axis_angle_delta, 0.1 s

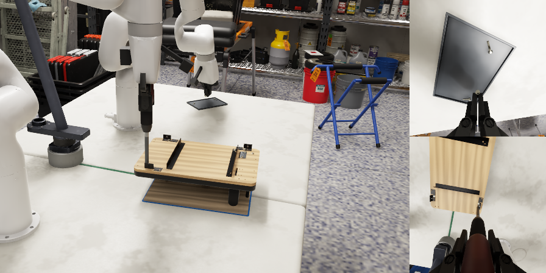R 307 -117 278, 1 1 -100, 26 -97 -1, 34. L 257 697 51, 6 20 -98, -95 31 0, 2. Camera 670 -1010 610, -22 89 -40, 96 26 5

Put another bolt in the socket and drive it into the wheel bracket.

right position: 0.0 0.0 -0.2; rotation: -0.60 0.80 -0.07 0.3; gripper: 0.0
left gripper: 0.0
